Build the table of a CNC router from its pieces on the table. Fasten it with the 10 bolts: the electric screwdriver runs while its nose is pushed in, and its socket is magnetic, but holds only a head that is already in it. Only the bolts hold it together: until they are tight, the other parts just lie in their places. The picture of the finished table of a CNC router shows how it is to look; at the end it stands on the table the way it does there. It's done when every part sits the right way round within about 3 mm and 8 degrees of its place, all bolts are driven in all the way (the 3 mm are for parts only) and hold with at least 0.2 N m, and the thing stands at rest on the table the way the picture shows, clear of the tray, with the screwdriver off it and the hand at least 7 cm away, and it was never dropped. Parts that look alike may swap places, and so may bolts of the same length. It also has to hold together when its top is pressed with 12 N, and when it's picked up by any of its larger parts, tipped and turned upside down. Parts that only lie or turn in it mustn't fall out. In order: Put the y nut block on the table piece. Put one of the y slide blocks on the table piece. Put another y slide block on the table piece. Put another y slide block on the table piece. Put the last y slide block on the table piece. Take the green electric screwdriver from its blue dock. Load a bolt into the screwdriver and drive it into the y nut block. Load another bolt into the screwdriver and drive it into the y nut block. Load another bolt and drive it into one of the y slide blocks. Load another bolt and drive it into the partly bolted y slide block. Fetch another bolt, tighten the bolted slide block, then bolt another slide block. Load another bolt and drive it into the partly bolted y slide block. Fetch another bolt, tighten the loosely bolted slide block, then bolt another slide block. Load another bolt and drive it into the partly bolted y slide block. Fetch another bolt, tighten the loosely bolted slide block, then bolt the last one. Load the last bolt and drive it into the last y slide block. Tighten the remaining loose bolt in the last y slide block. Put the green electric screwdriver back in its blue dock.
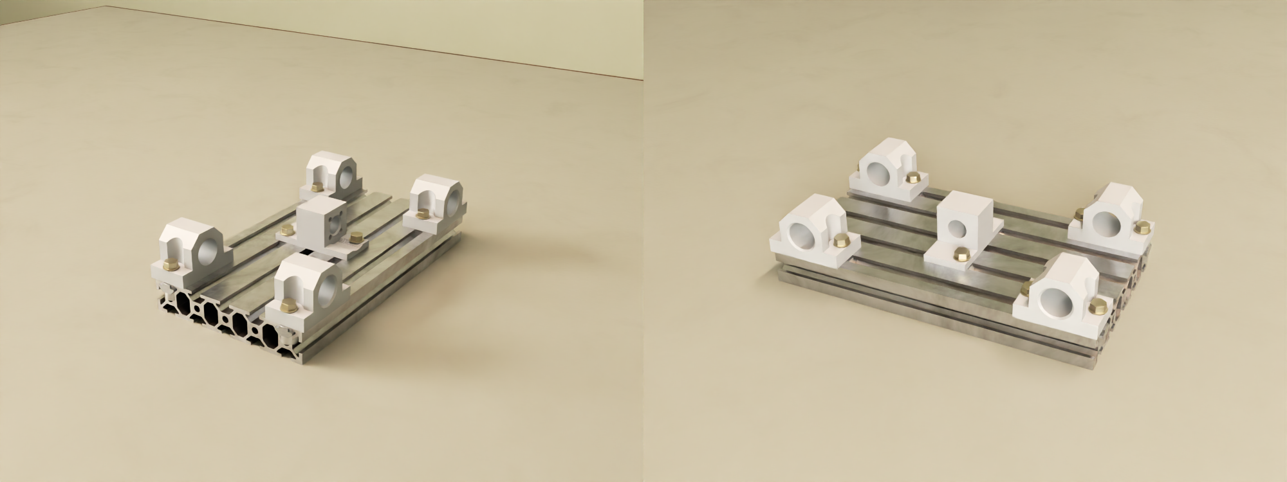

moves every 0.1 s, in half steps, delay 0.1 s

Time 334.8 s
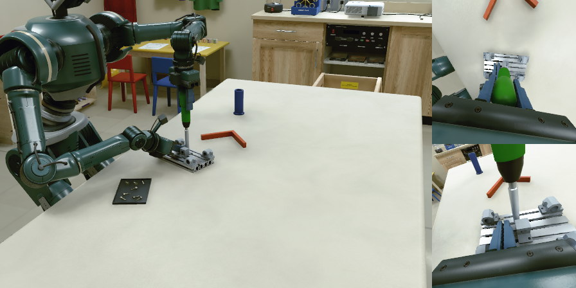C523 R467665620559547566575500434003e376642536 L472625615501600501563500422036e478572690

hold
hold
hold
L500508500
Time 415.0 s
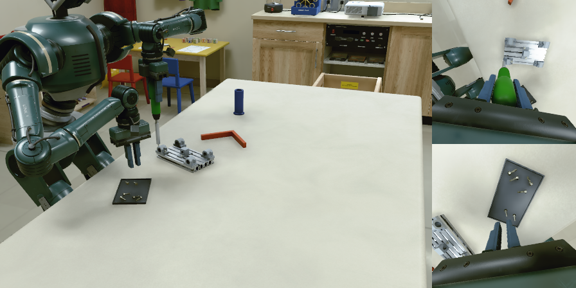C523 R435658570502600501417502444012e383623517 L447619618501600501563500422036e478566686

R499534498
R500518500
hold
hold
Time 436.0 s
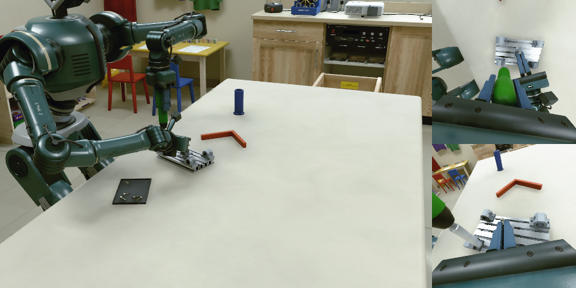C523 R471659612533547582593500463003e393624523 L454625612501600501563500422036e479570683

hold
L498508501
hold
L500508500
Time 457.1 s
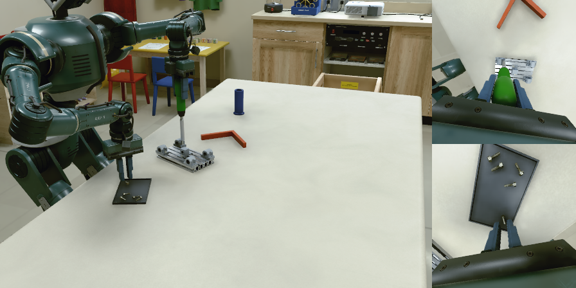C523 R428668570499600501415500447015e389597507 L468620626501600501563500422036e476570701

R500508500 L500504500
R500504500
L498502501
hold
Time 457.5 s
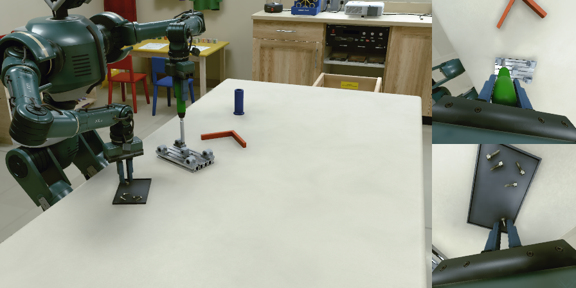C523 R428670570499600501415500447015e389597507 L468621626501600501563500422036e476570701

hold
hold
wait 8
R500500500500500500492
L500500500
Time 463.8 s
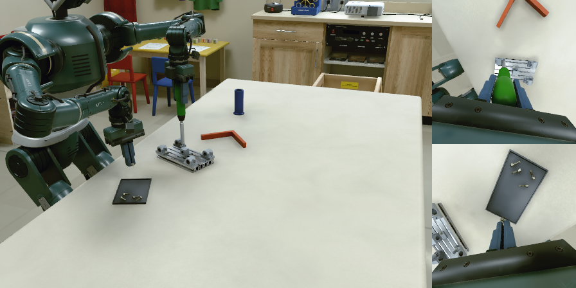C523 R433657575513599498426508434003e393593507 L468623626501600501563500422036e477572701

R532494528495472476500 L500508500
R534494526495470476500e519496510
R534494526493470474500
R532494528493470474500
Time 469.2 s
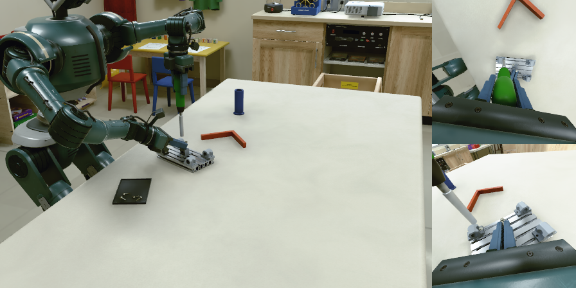C523 R472659612578547542548500412003e407605521 L467614626501600501563500422036e476568701

R492462491506492492500 L493430456
R483472480514484483500 L485450428
R476486476517478477500 L484472418
R473490475517476474500 L487484424
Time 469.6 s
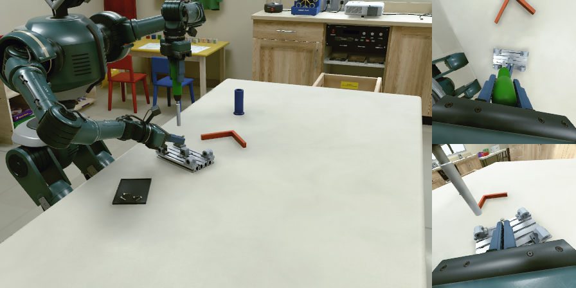C523 R469653609577538552555502417003e402604516 L465602615500600501563500422036e477561691

R474494480516478476500 L490492445e495486446
R477494483514480480500e402568498 L493496464
R489494491508486488500 L497498481
R505492503503494495500
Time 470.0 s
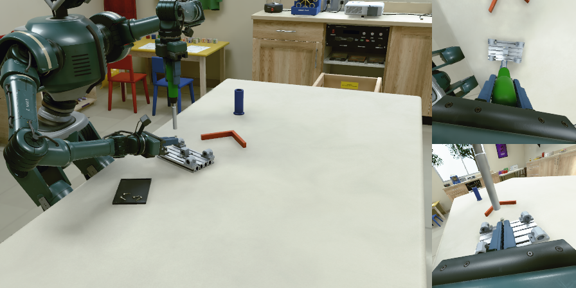C523 R464651605572520567568501426003e381616512 L464600604501600501563500422036e476558678

R511488512 L500498500
hold
R501498502
hold
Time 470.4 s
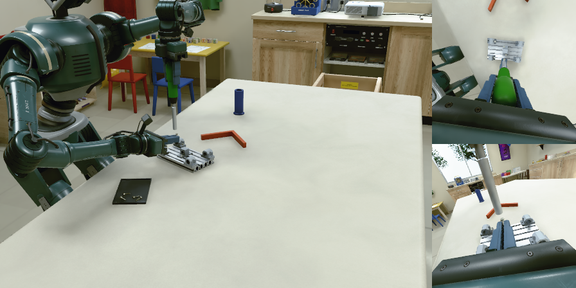C523 R466650606571518568569501427003e380618513 L464600604501600501563500422036e476558677

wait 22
R498498501
R497494500502508499500
R495494497500514500500
R493494495499516498500e516478494
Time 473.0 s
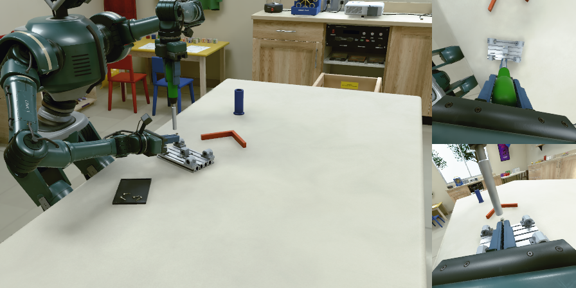C523 R466649606573518566567501426003e381617512 L464600604501600501563500422036e476558677

R495492494500516500500
R497492497500510500500
R497490500498504501500
R499490498
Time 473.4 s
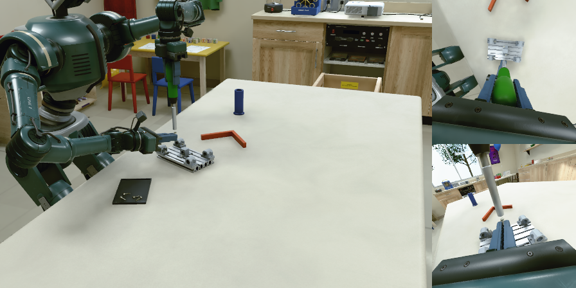C523 R465648605579518558559501420003e383614511 L464600604501600501563500422036e476558677

R500490500
R500490500
R500492500502504499500
R500494500502514499500
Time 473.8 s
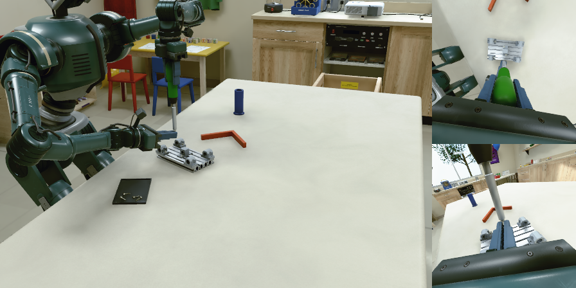C523 R465645605580519558559500419003e384612511 L464600604501600501563500422036e476558677

R501494502500524500500
R500496500500528500500
R499500498500524500500
R500500500500514500500
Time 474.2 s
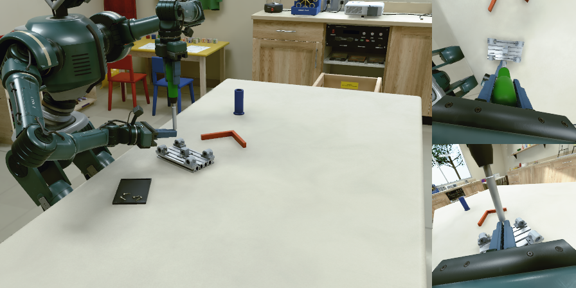C523 R465645605587518545546501411003e386615513 L464600604501600501563500422036e476558677

hold
hold
hold
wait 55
R500500500500500500514
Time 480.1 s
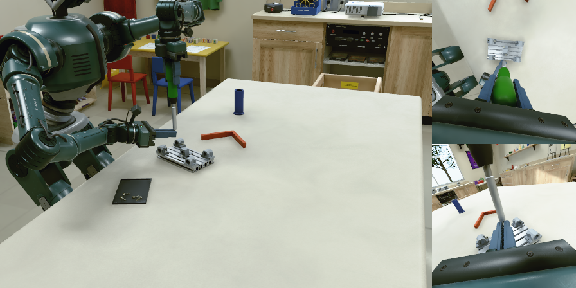C523 R465645605590518540540501408003e387617515 L464600604501600501563500422036e476558677

R500500500500500500509
hold
hold
R497500500
R483496493
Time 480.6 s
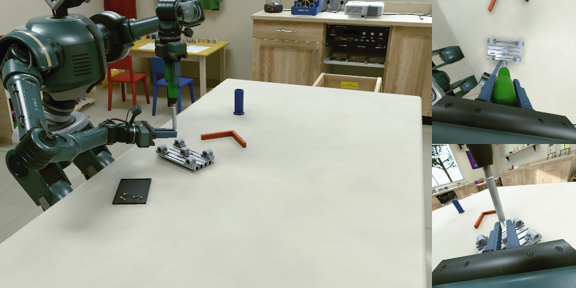C523 R465645605590518540540501408012e387617515 L464600604501600501563500422036e476558677

R466492485
R458492476505504503500
R461492468512512508500
R478496466517518514500 L499502517
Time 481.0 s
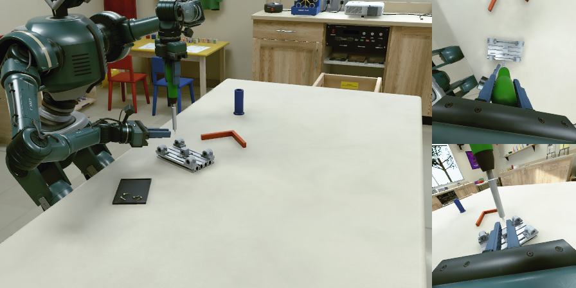C523 R459643602590519539539502408012e382615512 L464600604501600501563500422036e476558677

R495500467522520516500 L499510541
R505502469523522517500 L498518568
R508500469524524519500 L494522587
R506502468524524519500 L492526594
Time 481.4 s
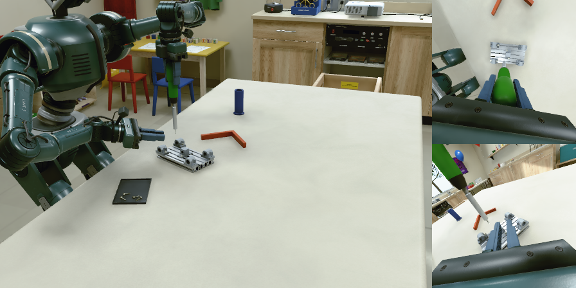C523 R457643595593524529524520405012e377615510 L463603612501600500563500422036e477560685

R505502469523524517500 L494528593e488520593
R505502469523524517500 L494538569
R503502470524524519500e503494497 L494544539
R502502469523524517500 L498542515
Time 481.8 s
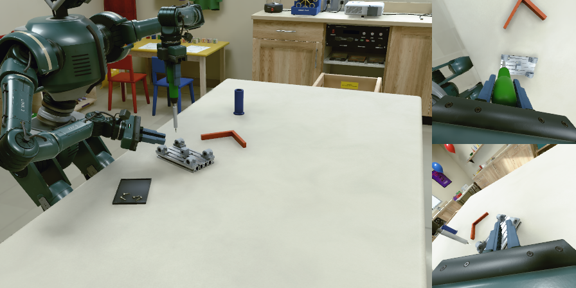C523 R458643589593533517503539408012e376615510 L461610631501600500563499422036e475565704

R502502469523524517500 L501532504
R501504470524524516500 L500518500
R501504470523526514500 L499506498
R499504472522526516500 L502502499
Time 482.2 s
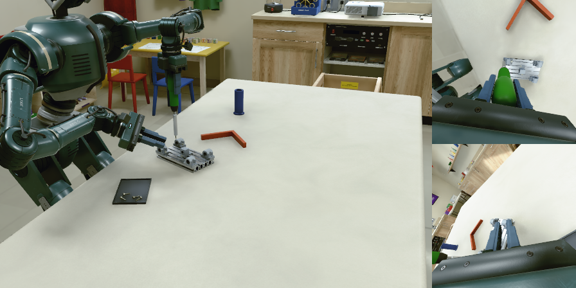C523 R459644582590543508481554418012e376614509 L461617633500600501563500422036e475569706

R496504474522526516500 L502502499
R496504474523526514500 L500502500
R495506476523526514500 L498502501
R493506474523526514500
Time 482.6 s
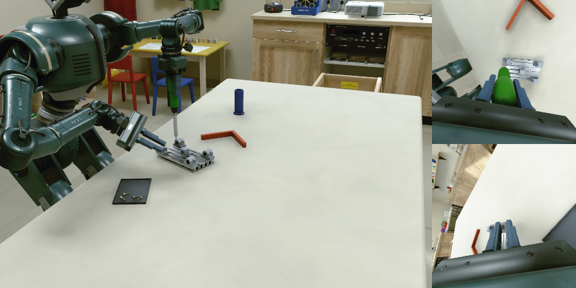C523 R458644576585553499460563433012e376614509 L461618632501600501563500422036e475569706

R493506474522526516500 L500502500
R492506475520528514500
R492506475522528513500
R490506477522528513500 L500498500
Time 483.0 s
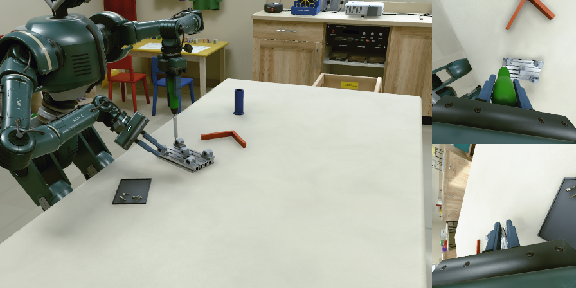C523 R457646571577563492441567454012e376614509 L461619632501600501563500422036e475570706

R490506477520528514500
R489506481520528514500
R489506481520530514500
R486506481520530514500
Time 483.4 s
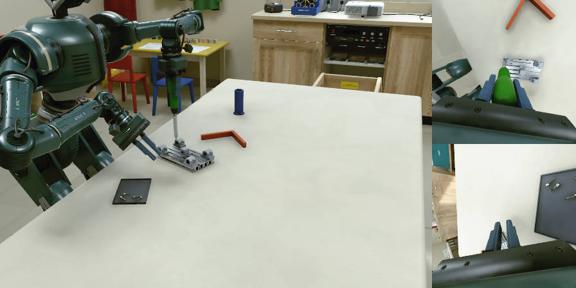C523 R455647566568572487427565479012e376614509 L461619632501600501563500422036e475570706

R486504481519530513500e503494497
R484504482517530514500
R484506482517530514500
R483506483517530514500
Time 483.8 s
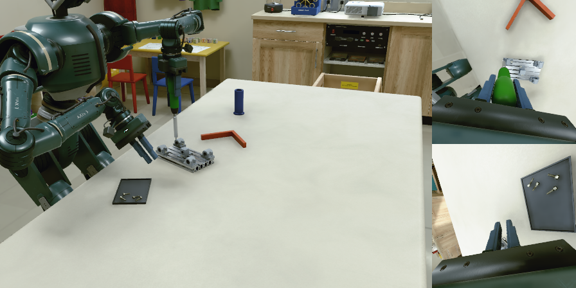C523 R452648561557581484419558506012e376614509 L461619632501600501563500422036e475570706

R483506483517530514500
R483506486517530514500
R481506487517530514500
R481506487517530514500
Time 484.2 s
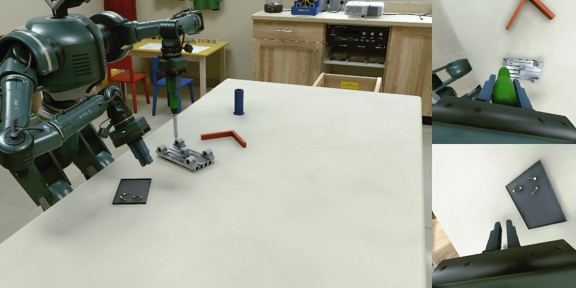C523 R449649558544588484417547532012e376614509 L461619632501600501563500422036e475570706

R481506487516530515500
R481508490516530515500
R481508490513532515500
R478508490513532515500
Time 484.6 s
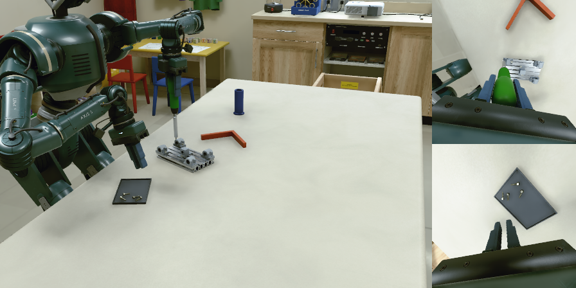C523 R445651555530594487423532555012e375615510 L461619632501600501563500422036e475570706

R479508491514530517500
R479508491514530517500
R478508493514532517500
R476510494514532517500e496490493
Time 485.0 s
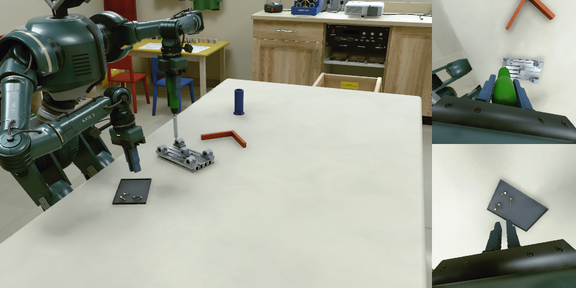C523 R440652553516598492435517574012e375616510 L461619632501600501563500422036e475570706

R478512496512530516500e495482488
R483530496509524513500
R487552498508518509500
R492554499505510506500
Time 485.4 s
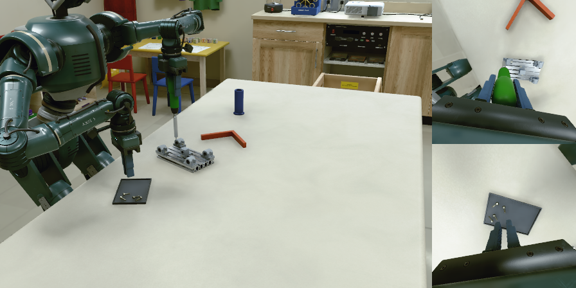C523 R436656551503600498452503588012e373614509 L461619632501600501563500422036e475569706

R497538500
R500520500
R500508500
hold
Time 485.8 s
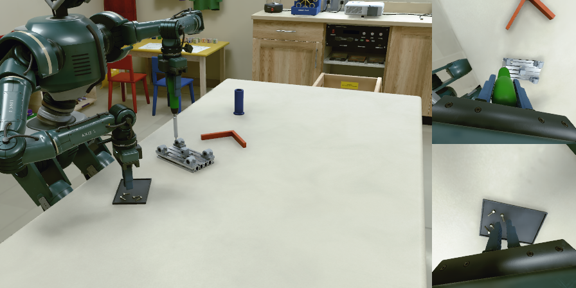C523 R435665551500600501456500590012e371617510 L461619632501600501563500422036e475570706

hold
hold
hold
hold
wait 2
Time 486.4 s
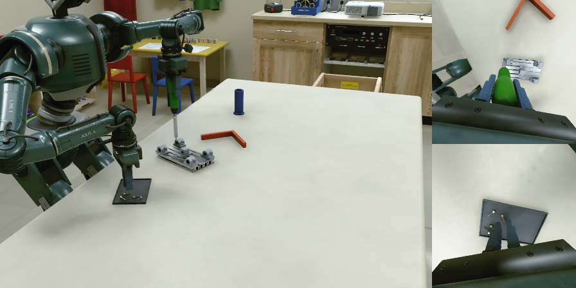C523 R435665551501600501456500590012e371617510 L461619632501600501563500422036e475570706

hold
hold
hold
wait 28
R500504500
